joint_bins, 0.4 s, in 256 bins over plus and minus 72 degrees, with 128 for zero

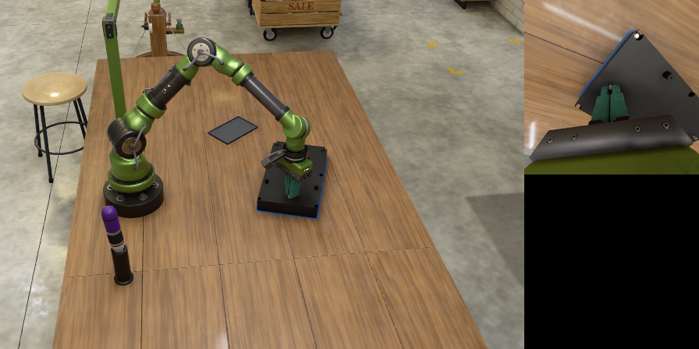R joints -19 42 -43 95 16 65 -86, 448 -87 819, 1 0 -100, -54 84 0, 6. Camera 143 -1389 1902, 13 78 -61, 99 -14 3

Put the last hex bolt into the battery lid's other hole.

128 127 128 128 127 129 128 0
